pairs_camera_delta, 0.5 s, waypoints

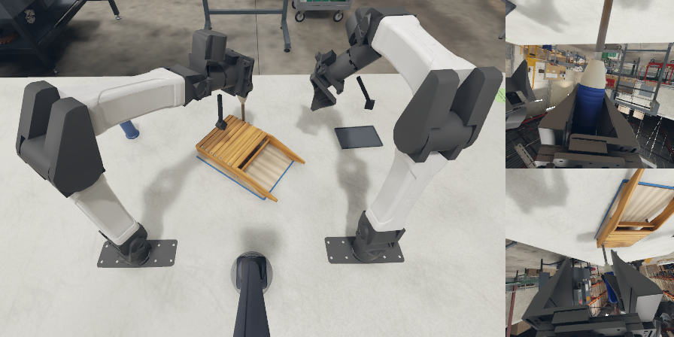R 188 -203 677, -63 26 74, -27 81 -52, 70. L -23 -243 676, 52 -42 75, -82 -48 30, 37. Camera 1392, 0 -55 -84

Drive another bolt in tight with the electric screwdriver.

R: position x=+0 y=+0 z=+0 rotation rx=-0.2 ry=+0.1 rz=-0.2 | L: position x=+0 y=+0 z=+1 rotation rx=+0.0 ry=+0.0 rz=-0.2 grip=-10
